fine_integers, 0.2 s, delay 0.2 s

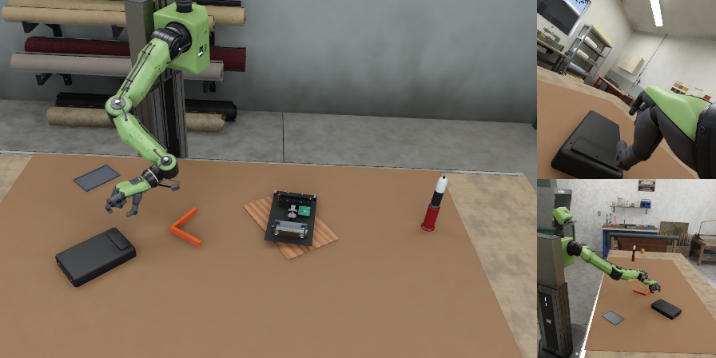R 253 -772 884, -23 -55 -80, -38 -71 59, 35, tips 15 13 111, 15 81 112, 6 43 74, -10 40 66. Base. Camera 1132 -1698 1953, -30 74 -60, 91 40 4
25292,-77212,88360,24423,-5859,-1401,3459,1542,1287,11115,1537,8147,11213,633,4345,7432,-974,4005,6599,0,0,0

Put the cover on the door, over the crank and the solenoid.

24873,-77356,84318,25048,-5740,-968,3449,1536,1269,11114,1524,8181,11217,633,4385,7437,-974,3981,6548,1,0,4
